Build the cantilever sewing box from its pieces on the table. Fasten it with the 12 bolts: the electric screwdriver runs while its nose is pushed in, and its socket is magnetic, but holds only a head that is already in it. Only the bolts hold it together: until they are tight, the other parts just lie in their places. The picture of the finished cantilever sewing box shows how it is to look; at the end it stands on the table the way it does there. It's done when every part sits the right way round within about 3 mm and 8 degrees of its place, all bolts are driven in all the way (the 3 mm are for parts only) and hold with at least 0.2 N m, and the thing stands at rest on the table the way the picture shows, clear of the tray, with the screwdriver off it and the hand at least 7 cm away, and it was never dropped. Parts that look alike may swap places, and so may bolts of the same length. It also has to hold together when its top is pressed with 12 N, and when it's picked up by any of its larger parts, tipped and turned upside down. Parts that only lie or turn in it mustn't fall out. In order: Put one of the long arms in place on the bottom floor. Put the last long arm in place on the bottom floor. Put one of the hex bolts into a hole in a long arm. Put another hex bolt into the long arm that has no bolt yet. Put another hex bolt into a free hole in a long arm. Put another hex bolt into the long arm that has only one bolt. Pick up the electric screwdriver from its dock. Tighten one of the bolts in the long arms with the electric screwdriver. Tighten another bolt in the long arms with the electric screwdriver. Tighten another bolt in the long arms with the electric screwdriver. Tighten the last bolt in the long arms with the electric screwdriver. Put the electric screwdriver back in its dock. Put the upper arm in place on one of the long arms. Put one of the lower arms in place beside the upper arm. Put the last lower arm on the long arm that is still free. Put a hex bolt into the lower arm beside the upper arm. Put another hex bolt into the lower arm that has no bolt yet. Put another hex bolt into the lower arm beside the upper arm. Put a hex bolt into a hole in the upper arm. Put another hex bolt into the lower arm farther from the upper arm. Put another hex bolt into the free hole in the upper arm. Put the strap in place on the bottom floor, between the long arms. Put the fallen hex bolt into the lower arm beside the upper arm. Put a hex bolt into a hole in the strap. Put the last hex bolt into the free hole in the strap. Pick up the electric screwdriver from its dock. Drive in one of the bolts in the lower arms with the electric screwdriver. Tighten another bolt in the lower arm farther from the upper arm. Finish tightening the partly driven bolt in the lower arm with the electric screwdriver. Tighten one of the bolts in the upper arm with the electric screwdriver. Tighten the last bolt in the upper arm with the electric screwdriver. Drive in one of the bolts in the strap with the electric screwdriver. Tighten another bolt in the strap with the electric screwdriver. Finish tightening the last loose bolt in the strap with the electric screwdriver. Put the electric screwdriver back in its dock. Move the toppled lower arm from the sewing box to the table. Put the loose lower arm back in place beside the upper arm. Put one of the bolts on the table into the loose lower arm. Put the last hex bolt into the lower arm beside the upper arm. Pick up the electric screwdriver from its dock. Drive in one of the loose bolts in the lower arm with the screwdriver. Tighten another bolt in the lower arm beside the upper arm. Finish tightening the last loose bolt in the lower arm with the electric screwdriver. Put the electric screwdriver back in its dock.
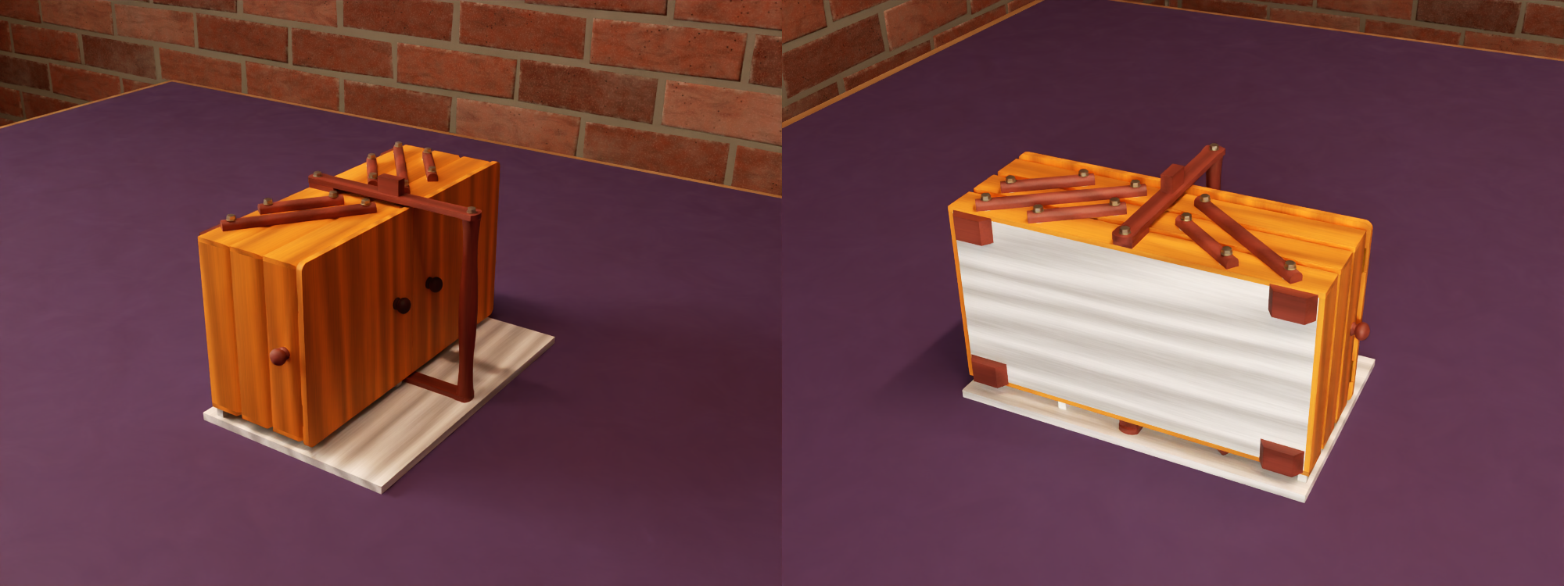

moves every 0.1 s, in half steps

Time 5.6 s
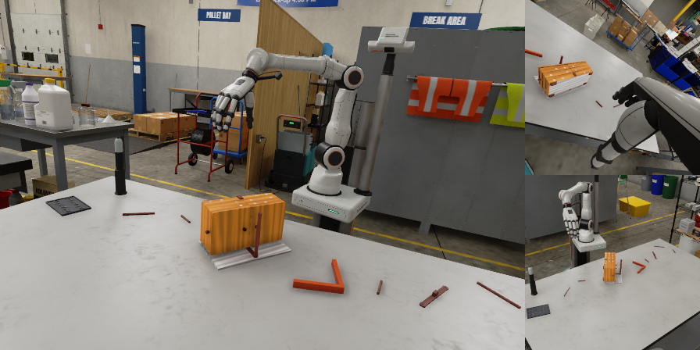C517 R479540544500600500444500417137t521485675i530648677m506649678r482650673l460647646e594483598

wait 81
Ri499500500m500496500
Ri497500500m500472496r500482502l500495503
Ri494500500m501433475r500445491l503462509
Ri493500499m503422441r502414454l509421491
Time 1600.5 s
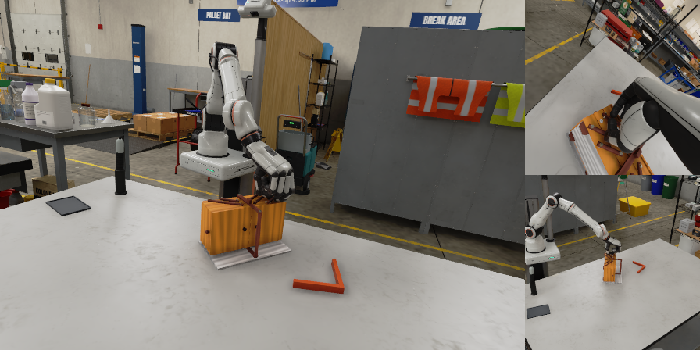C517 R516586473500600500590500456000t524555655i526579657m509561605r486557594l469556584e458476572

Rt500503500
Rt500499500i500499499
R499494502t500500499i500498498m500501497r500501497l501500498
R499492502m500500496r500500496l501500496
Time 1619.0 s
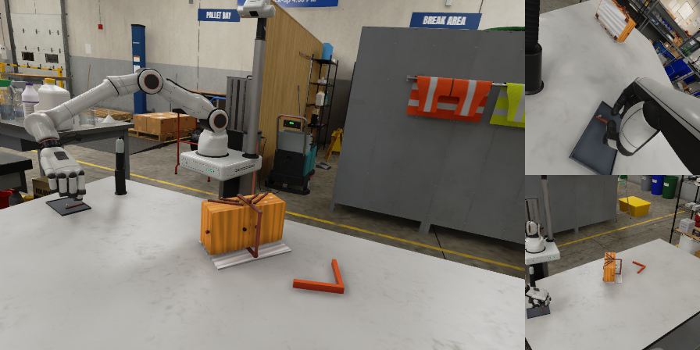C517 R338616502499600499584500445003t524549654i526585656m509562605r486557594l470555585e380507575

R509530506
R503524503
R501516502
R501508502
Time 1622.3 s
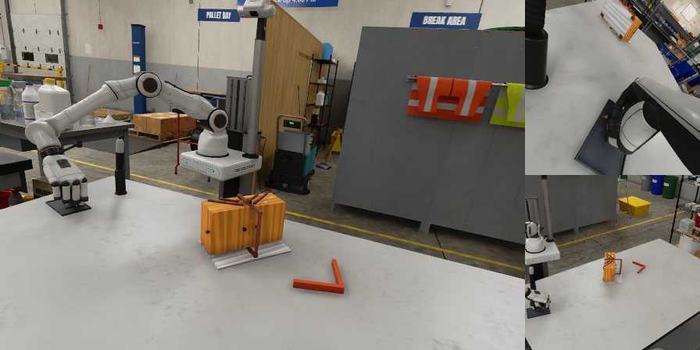C517 R339622503500600500585500447000t524553655i526577656m509562599r486558588l470557580e379510574

hold
hold
hold
R502496501t501503499m500500499l500500499
R502494501r500500499
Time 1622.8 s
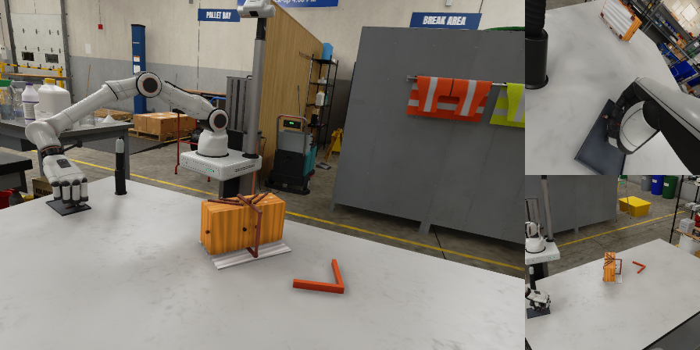C517 R339622503500600500585500447000t524553655i526577657m509562599r486558588l470557579e379510574

R500492500
R499492502i500497499m500500499
R501492502r500501499
R501492502
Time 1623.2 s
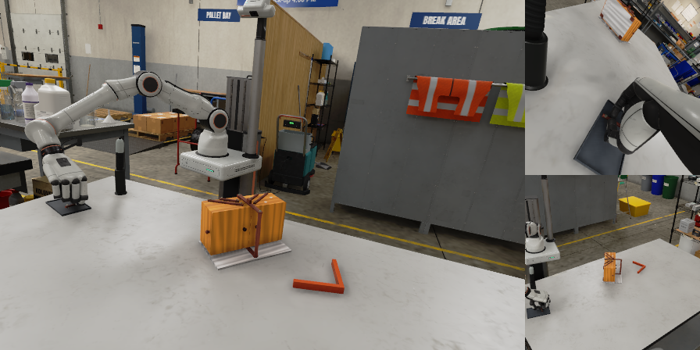C517 R339621503500600500585500447000t524553655i526577657m509562597r486558587l470557579e380510574

R502490501
R502488501
R502486501
R499486502
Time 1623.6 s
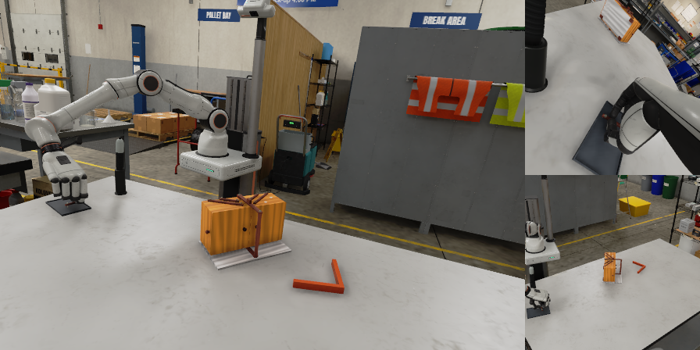C517 R339618503500600500585500447000t524553655i526577657m509562597r486559586l470557579e380508574

R501490502
hold
R502498501
hold
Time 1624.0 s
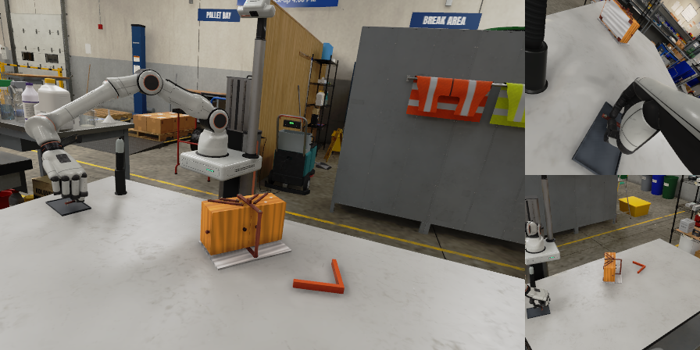C517 R339617503500600500585500447000t524553655i526577657m509562597r486559586l470557579e380508575

hold
hold
hold
hold
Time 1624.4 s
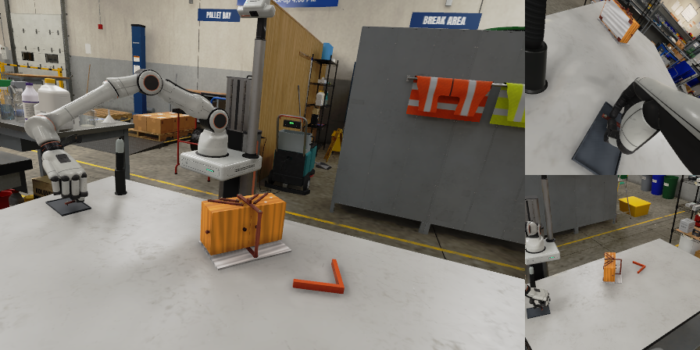C517 R339617503500600500585500447000t524553655i526577657m509562597r486559586l470557579e380508575

hold
hold
hold
hold
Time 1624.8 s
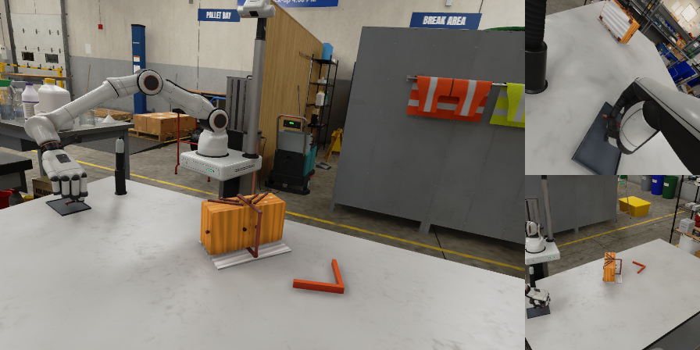C517 R339617503500600500585500447000t524553655i526577657m509562597r486559586l470557579e380508575

hold
hold
hold
hold
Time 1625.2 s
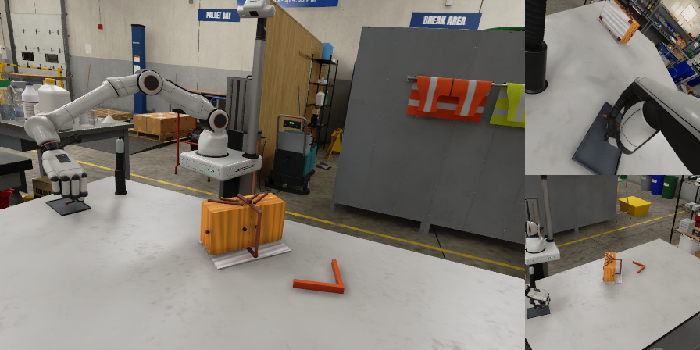C517 R339617503500600500585500447000t524553655i526577657m509562597r486559586l470557579e380508575

hold
hold
hold
hold
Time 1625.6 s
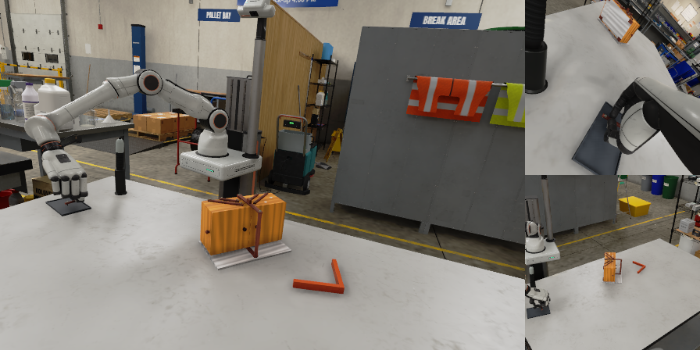C517 R339617503500600500585500447000t524553655i526577657m509562597r486559586l470557579e380508575

hold
hold
hold
hold
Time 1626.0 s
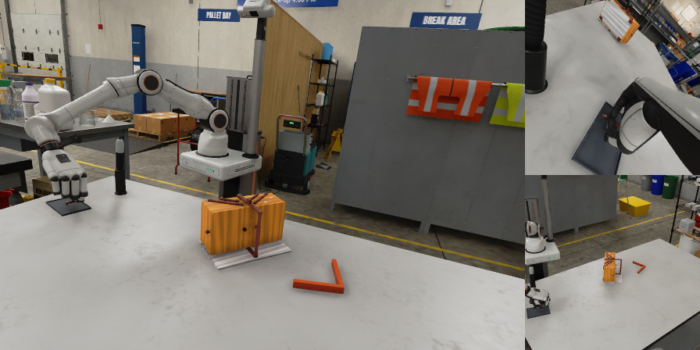C517 R339617503500600500585500447000t524553655i526577657m509562597r486559586l470557579e380508575

hold
hold
hold
hold
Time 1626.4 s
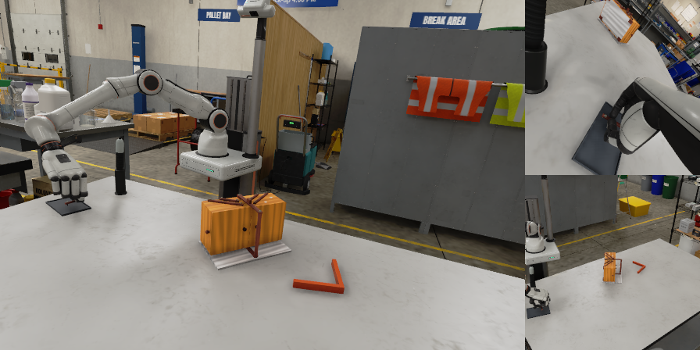C517 R339617503500600500585500447000t524553655i526577657m509562597r486559586l470557579e380508575

hold
hold
hold
hold
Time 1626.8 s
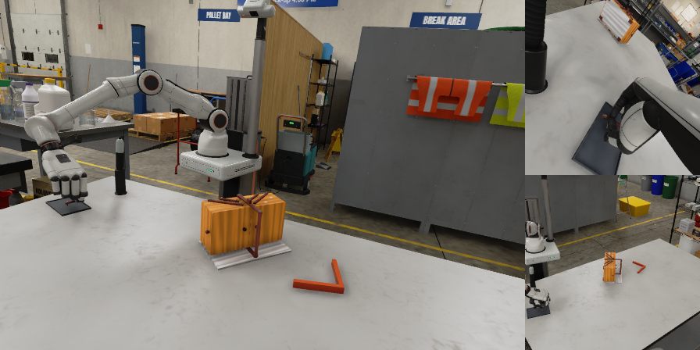C517 R339617503500600500585500447000t524553655i526577657m509562597r486559586l470557579e380508575

hold
hold
hold
hold
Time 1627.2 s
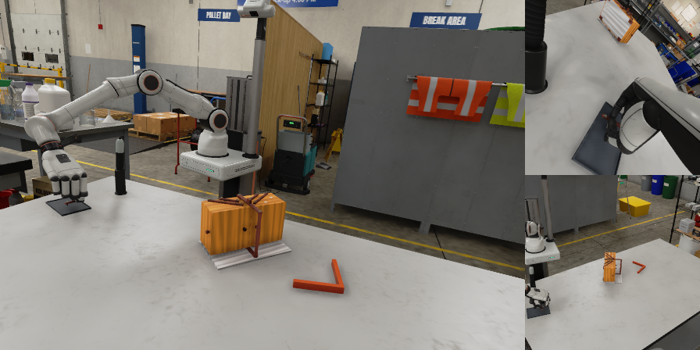C517 R339617503500600500585500447000t524553655i526577657m509562597r486559586l470557579e380508575

hold
R504496501l500500499
R513488497502498501500m500500499r500500499
R527478492504496499500
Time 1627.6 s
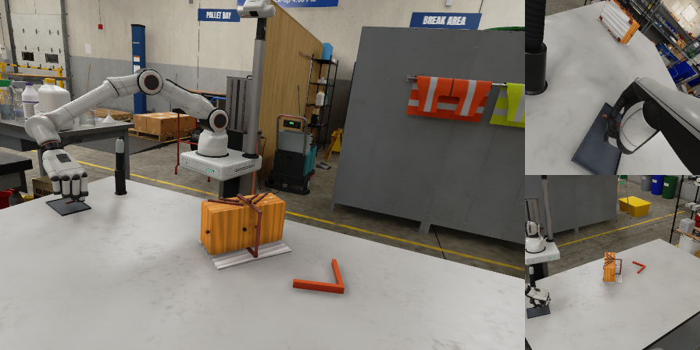C517 R340616503500600500585500448000t524553655i526577657m509562597r486559586l469557578e381507574

R540474488507496498500
R552474484509496498500
R564476484509496498500m500501499
R572474484511496499500l501500499
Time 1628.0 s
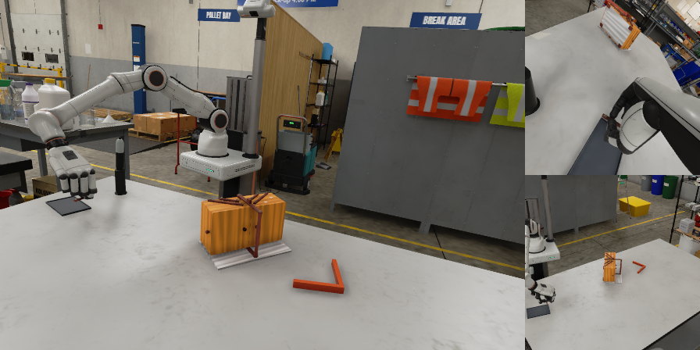C517 R349612500501600505587502450000t524553655i526577657m509562596r486559585l469557578e386502572

R577470483510496501500
R579468483508494500500t500503499
R578468485509494498500i500498499
R498500501500500500500
